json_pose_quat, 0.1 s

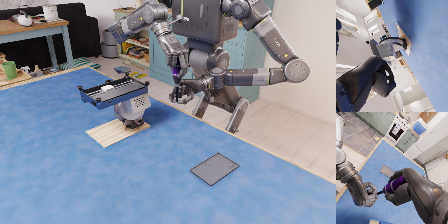R 361 179 259, 0 2 -100, 13 99 2, 28, tips 18 27 125, 24 70 125, 7 70 125, -10 43 56, -22 42 51. L 367 184 133, 92 33 -20, -34 94 0, 0, tips 18 -41 105, 19 -54 107, 7 -44 66, -10 -42 59, -22 -40 54. Base. Camera 1058 834 621, -62 -62 -49, -71 70 0
{"right": {"position": [0.361, 0.179, 0.259], "rotation": [0.002, -0.067, -0.998, -0.011], "gripper": 0.028, "thumb": [0.018, 0.027, 0.125], "index": [0.024, 0.070, 0.125], "middle": [0.007, 0.070, 0.125], "ring": [-0.010, 0.043, 0.056], "little": [-0.022, 0.042, 0.051]}, "left": {"position": [0.367, 0.184, 0.133], "rotation": [0.622, -0.133, 0.764, 0.108], "gripper": 0.000, "thumb": [0.018, -0.041, 0.105], "index": [0.019, -0.054, 0.107], "middle": [0.007, -0.044, 0.066], "ring": [-0.010, -0.042, 0.059], "little": [-0.022, -0.040, 0.054]}, "base": [0.000, 0.000, 0.000]}

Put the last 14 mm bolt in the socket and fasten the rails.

{"right": {"position": [0.362, 0.179, 0.260], "rotation": [0.003, -0.015, -1.000, -0.010], "gripper": 0.013, "thumb": [0.020, 0.059, 0.113], "index": [0.022, 0.054, 0.120], "middle": [0.006, 0.054, 0.119], "little": [-0.022, 0.042, 0.052]}, "left": {"thumb": [0.018, -0.043, 0.105], "index": [0.019, -0.052, 0.105], "middle": [0.007, -0.044, 0.067]}}
